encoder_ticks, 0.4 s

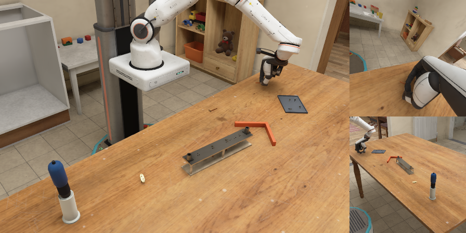R joints -30 47 80 -118 -85 89, 485 386 14, -10 -9 -99, -64 77 0, 0, tips 24 57 154, 27 74 156, 9 63 94, -14 59 84, -31 58 76. Torso joints 448. Base. Camera 1178 -887 717, -60 58 -55, 69 72 1
1707,2586,2961,702,1081,3062,0,24,57,154,27,74,156,9,63,94,-14,59,84,-31,58,76,448,0,0,2048

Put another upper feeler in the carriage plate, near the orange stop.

1707,2581,2957,704,1071,3072,0,25,60,153,26,72,155,9,63,94,-15,59,84,-30,57,77,448,0,0,2048
